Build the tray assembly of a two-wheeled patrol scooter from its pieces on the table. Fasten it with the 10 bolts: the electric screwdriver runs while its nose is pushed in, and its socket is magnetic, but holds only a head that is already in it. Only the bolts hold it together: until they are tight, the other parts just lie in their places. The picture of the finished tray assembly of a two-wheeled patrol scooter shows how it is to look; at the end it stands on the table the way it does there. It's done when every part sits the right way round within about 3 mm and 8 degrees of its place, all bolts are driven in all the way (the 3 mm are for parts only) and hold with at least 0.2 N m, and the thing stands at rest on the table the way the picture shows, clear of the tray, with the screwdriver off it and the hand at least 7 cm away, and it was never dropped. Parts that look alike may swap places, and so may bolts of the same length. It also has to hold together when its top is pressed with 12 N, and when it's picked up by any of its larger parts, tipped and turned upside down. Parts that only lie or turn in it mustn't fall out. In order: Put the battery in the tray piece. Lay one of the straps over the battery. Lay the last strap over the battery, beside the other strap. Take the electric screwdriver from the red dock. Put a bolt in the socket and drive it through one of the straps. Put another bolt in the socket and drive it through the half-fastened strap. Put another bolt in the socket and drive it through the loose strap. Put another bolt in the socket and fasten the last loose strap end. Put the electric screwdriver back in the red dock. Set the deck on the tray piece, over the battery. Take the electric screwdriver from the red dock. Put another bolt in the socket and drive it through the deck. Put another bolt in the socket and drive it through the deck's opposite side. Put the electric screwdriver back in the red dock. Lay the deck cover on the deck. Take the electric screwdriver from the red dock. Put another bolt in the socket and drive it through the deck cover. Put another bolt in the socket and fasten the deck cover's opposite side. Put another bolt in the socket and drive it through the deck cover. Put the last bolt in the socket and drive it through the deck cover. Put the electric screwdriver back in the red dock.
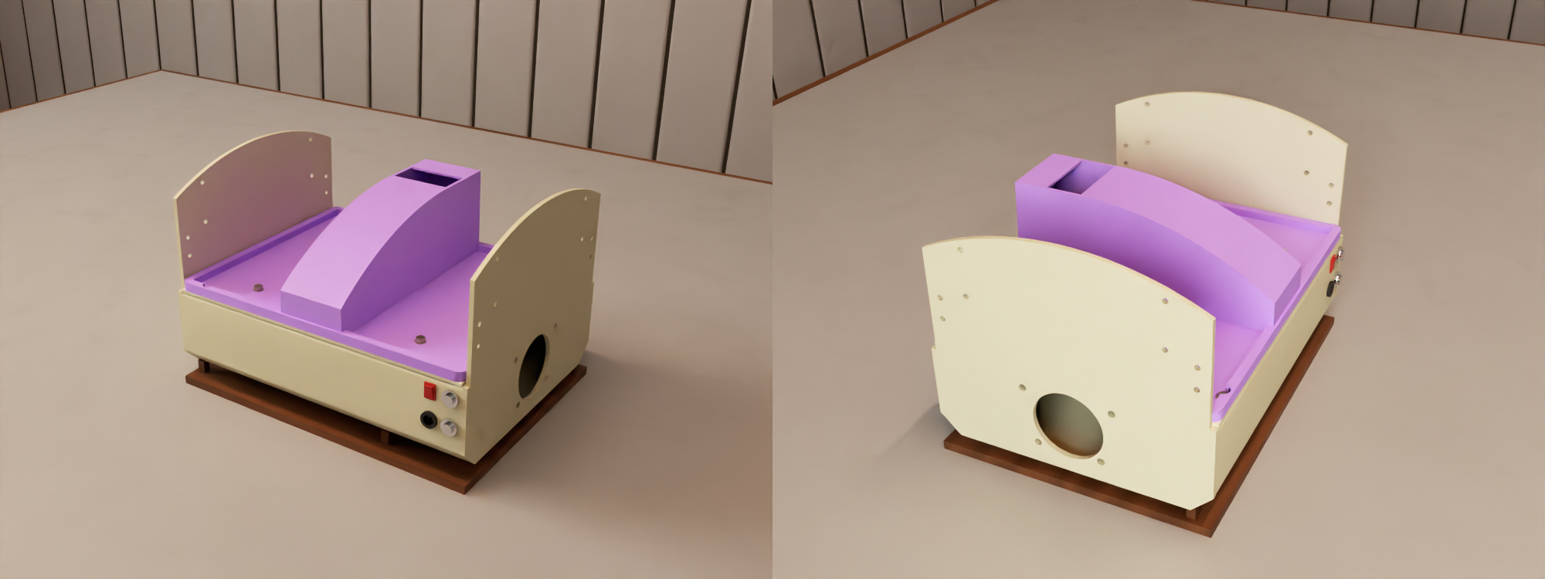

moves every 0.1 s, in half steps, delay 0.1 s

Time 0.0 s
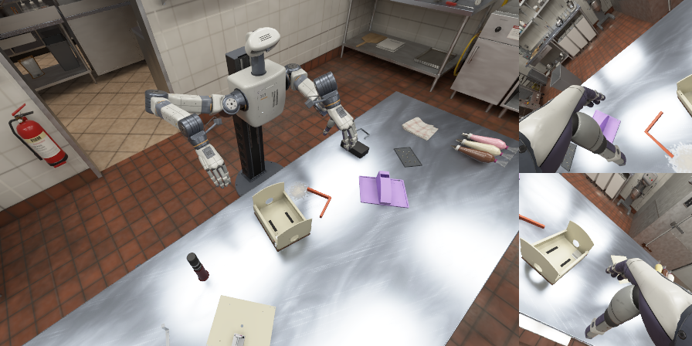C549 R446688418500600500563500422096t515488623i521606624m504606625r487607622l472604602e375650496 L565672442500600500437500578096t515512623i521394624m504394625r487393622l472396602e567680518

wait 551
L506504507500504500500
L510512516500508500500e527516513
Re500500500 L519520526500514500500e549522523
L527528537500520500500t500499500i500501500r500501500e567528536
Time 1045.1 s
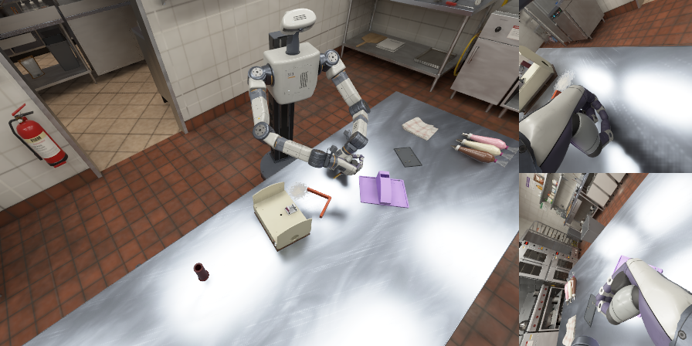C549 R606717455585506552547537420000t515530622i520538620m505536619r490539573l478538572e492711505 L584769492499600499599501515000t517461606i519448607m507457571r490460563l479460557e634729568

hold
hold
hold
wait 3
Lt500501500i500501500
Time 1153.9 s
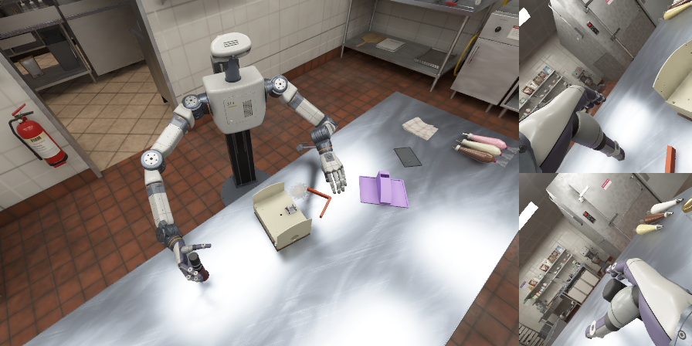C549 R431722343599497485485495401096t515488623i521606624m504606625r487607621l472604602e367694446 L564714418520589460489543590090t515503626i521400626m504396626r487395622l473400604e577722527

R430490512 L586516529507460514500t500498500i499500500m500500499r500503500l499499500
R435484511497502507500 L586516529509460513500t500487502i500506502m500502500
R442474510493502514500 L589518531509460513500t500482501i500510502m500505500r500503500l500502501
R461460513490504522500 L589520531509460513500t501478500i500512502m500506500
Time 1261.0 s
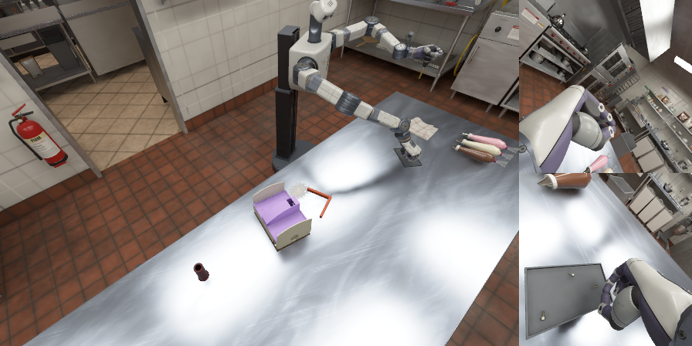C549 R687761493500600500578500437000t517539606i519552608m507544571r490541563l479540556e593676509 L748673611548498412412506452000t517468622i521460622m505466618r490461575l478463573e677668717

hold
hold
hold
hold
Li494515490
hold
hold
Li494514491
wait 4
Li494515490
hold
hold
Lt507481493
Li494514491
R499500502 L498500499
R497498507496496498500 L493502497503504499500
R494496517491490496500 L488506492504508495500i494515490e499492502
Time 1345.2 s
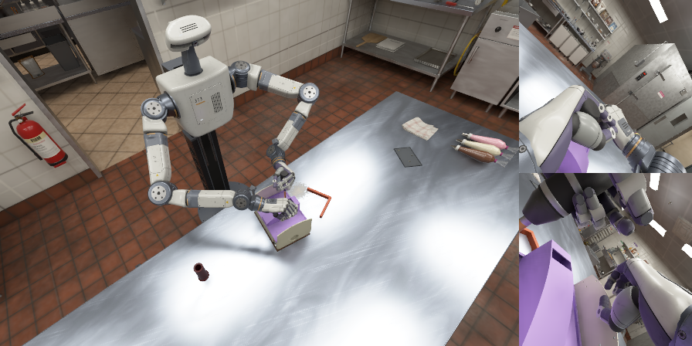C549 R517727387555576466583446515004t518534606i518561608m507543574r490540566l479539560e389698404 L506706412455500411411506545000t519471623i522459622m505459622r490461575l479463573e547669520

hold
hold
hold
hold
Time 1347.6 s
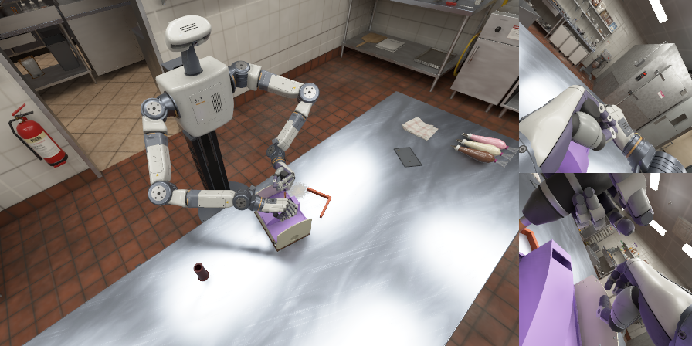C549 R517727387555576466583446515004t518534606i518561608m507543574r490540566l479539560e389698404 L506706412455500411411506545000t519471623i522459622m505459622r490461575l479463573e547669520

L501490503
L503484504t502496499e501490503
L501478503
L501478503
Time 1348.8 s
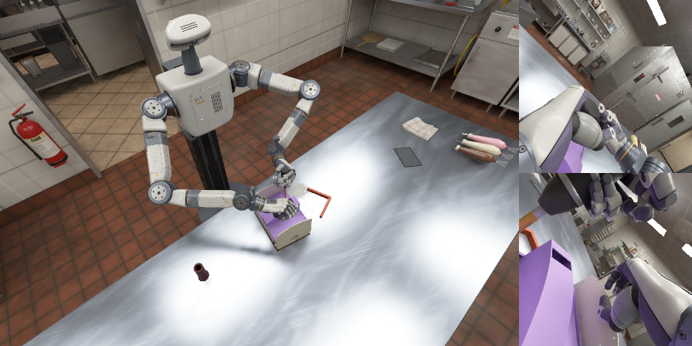C549 R517727387555576466583446514004t518534606i518561608m507543574r490540566l479539560e389697404 L507701412455498411411505545000t519470623i522459622m505459622r490461575l478463573e548666521

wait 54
Li498503498
hold
hold
Li499503499
Lt501497499
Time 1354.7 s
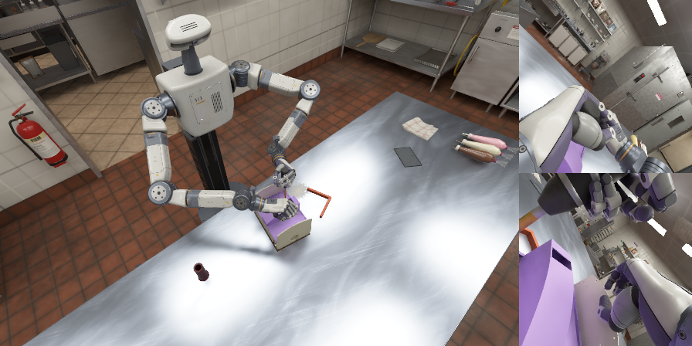C549 R517728387555576466583446514004t518534606i518561608m507543574r490540566l479539560e389697404 L507701412455498411411505545000t519470623i522459622m505459622r490461575l478463573e548666521

hold
Li498504498
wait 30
Lt502496499
hold
hold
hold
hold
hold
hold
hold
R500494500 L500494500t502488497i496507496m500503498
R500484500 L500488500t503479492i494511493m499507495
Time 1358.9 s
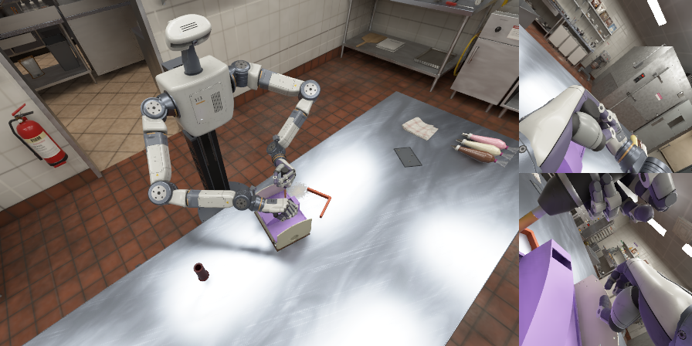C549 R517728387555576466583446514004t518534606i518561608m507543574r490540566l479539560e389697404 L507701412455498411411505545000t519470623i523459622m505459622r490461575l478463573e548666521

R496474505 L506478501501504498500t503478492m499507495
R490468513 L514472507503508499500t503480493i495512493
R481466526 L524462514502512501500t503482493i494513492
R469468543 L535452523502518501500t503483494i494514492m500500501
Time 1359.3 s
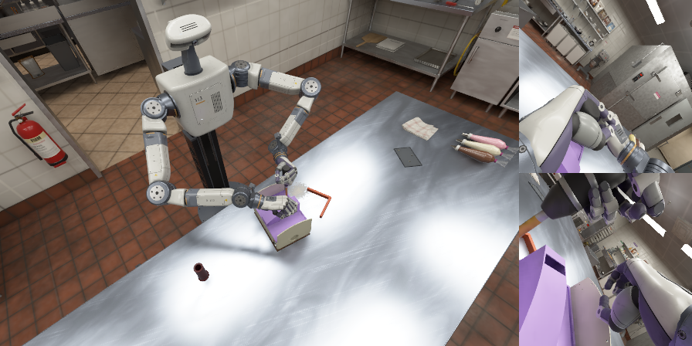C549 R517723388555576466583446514004t518534606i518561608m507543574r490540566l479539560e388696403 L508697412453498412412506547000t518467622i522458623m504466617r490461575l478463573e549663524

R455476558 L545444532500526500500e516450574
R443486568 L553442538503532499500
R439494573 L555444537503534499500
R439498573 L556446535503532499500e502462563
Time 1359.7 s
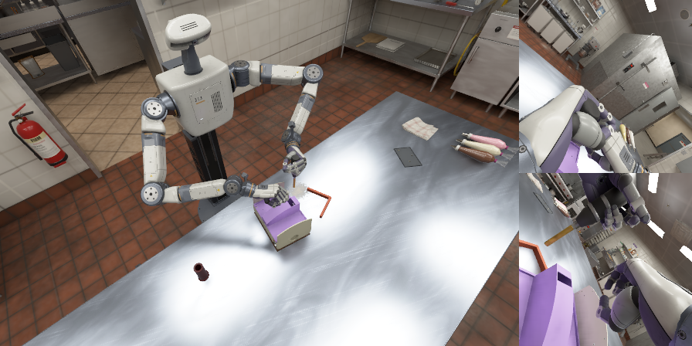C549 R507717400555576466583446514004t518534606i518561608m507543574r490540566l479539560e379701406 L516686419438498422422505562000t518467622i522458623m504466618r490461575l478463573e552654539

R446500568 L552452531503528499500e500450538
R458500557 L544460525503524499500
R470498541 L531470519503518499500i494515491
R478502527 L520480514503512499500
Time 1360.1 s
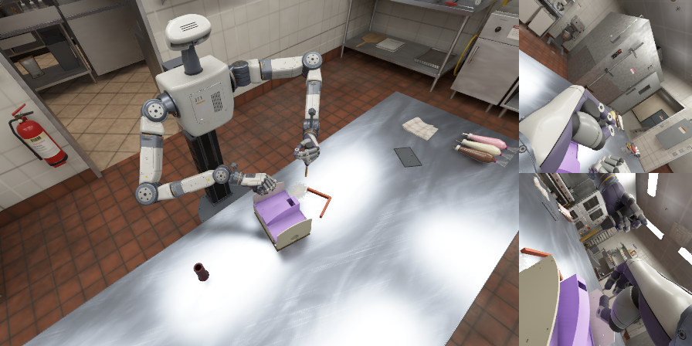C549 R496717414556576466583446514004t518534606i518561608m507543574r490540566l479539560e369707412 L527676426423498436436504577000t518467622i522458623m504466618r490461575l478463573e552645548

R486502516 L513486506503508499500
L504494502
hold
hold
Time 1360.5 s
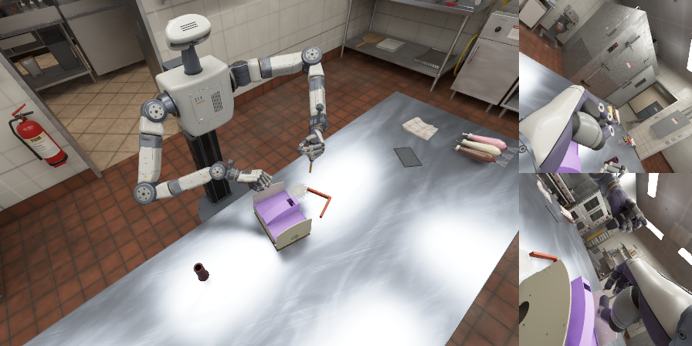C549 R493717418555576466583446514004t518534606i518561608m507543574r490540566l479539560e366708414 L530673428419499441441503581000t518467622i522458623m504466618r490461575l478463573e552641549

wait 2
Lt504483494
B500503503
B500509507
B500516512
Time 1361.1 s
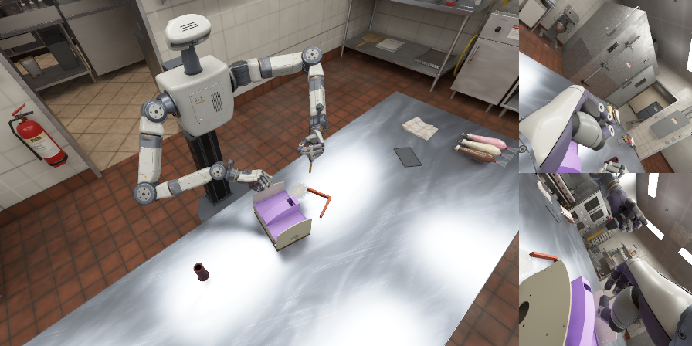C549 R493717418556576466583446515004t518534606i518561608m507543574r490540566l479539560e367708414 L530673429419499441441503581000t518467622i522458623m504466618r490461575l478463573e552641549

R504498506500500500500 B500523517
B500530522
R501500503 B501536527
B502541531
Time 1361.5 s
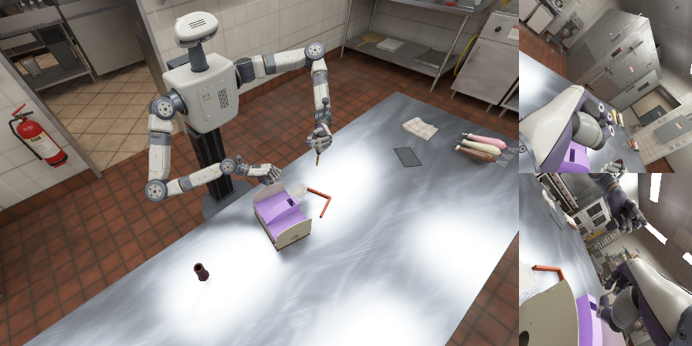C549 R505717429557576469582446519004t518534606i518561608m507543574r490540566l479539560e379708418 L542673440422499437437503578000t518467622i522458623m504466618r490461575l478463573e558641562

R502500501 Li494515491 B503546534
B505551538
B507556541
B509560544
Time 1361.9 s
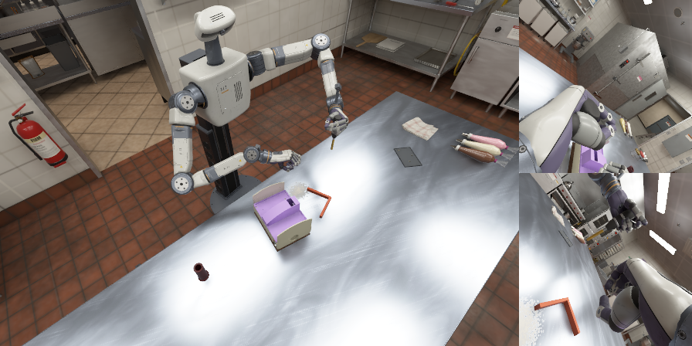C549 R531717450560576475579446527004t518534606i518561608m507543574r490540566l479539560e407708427 L566673466429499429429503571000t518467622i522458623m504466618r490461575l478463573e569641589

B512563546
B514566548
B517568550
B521568551
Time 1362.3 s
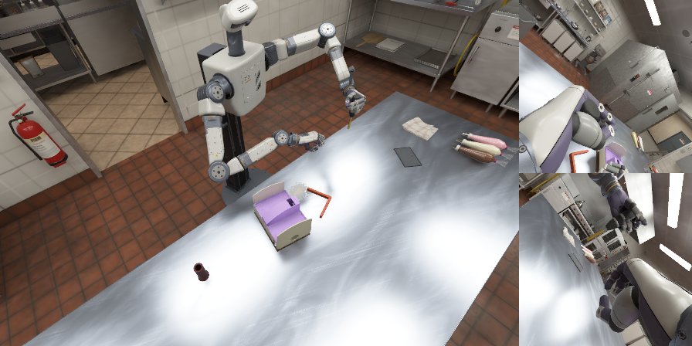C549 R565717482563576484575446538004t518534606i518561608m507543574r490540566l479539560e445708442 L597673503440499420420503560000t518467622i522458623m504466618r490461575l478463573e583641625

B523567551
B525566551
B528564549
Lt504483494 B529561548
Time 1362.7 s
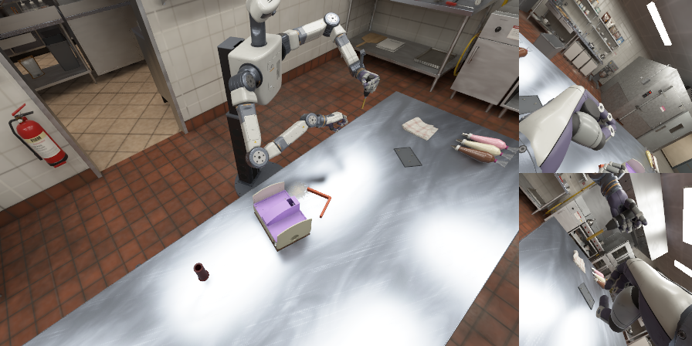C549 R600717520565576494568446549004t518534606i518561608m507543574r490540566l479539560e488708461 L629673546453499412412503547000t518467622i522458623m504466618r490461575l478463573e595641664

B530558547
Li494516490 B531553544
B531548541
B529544539
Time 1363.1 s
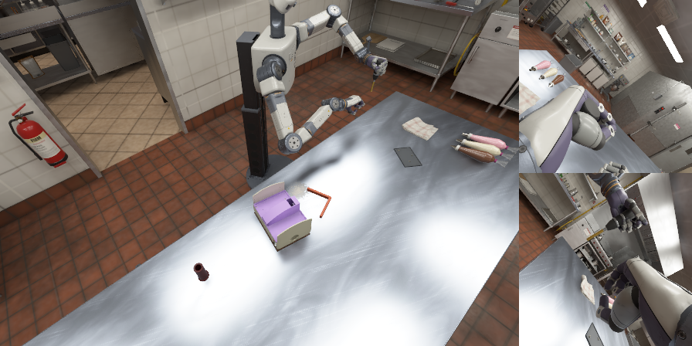C549 R629717556565576503560446559004t518534606i518561608m507543574r490540566l479539560e527708481 L654673585466499406406503534000t518467622i522458623m504466618r490461574l478463573e604641697

B527539536
B526533532
B523528527
B520524523
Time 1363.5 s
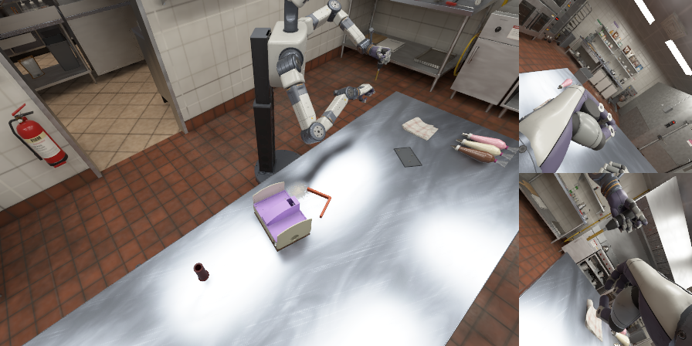C549 R650717583564576510554446565004t518534606i518561608m507543574r490540566l479539560e556708498 L671673615477499403403503523000t518467622i521459622m504466618r490461574l478463573e609641721

B516518518
B512513513
L496496498501500498500 B507508508
hold
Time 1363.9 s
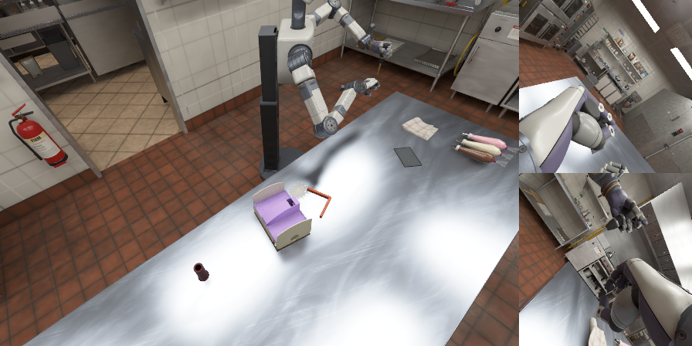C549 R660717598563576514550446568004t518534606i518561608m507543574r490540566l479539560e571708507 L679673631483499402402503517000t518467622i521459622m504466618r490461575l478463573e611641733

hold
hold
hold
hold
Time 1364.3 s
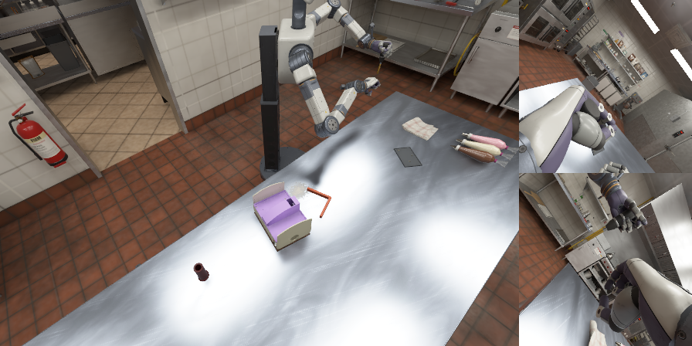C549 R660717598563576515549446568004t518534606i518561608m507543574r490540566l479539560e572708508 L679673632483499401402504517000t518467622i521459622m504466618r490461575l478463573e611641734

hold
hold
hold
hold
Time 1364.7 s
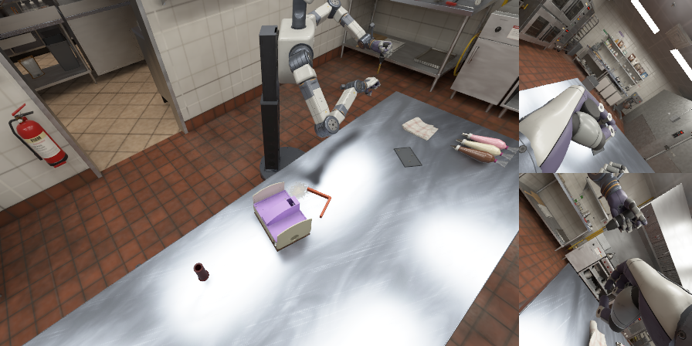C549 R660717599563576515549446568004t518534606i518561608m507543574r490540566l479539560e572708508 L680673632483499401401503517000t518467622i521459622m504466618r490461575l478463573e611641734

hold
hold
hold
R500502500 L498502499
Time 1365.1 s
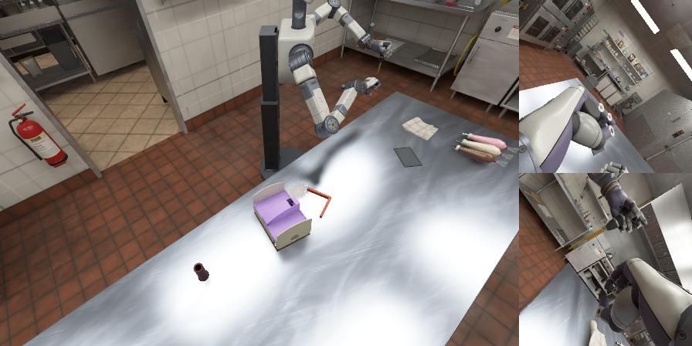C549 R660717599563576515549446568004t518534606i518561608m507543574r490540566l479539560e572708508 L680673632483499401401503517000t518467622i521459622m504466618r490461575l478463573e611641734

R498514499e500514500 L498512499e500514500
R498530499e500532500 L500528500e500530500
R500544500e500546500 L500544500e500544500
R502552501e502554501 L500550500e500552500
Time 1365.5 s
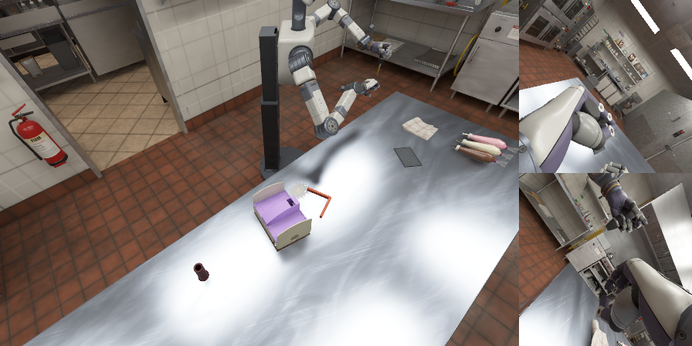C549 R660721599563576515549446568004t518534606i518561608m507543574r490540566l479539560e572712508 L679676632483499401402503517000t518467622i521459622m504466618r490461575l478463573e612644734

R500558500e503560499 L500556500e500558500
R498558499e504562497 L500558500e500560500
R500552500e506562496 L500554500e500554500
R500544500e509556495 L500544500e498544499
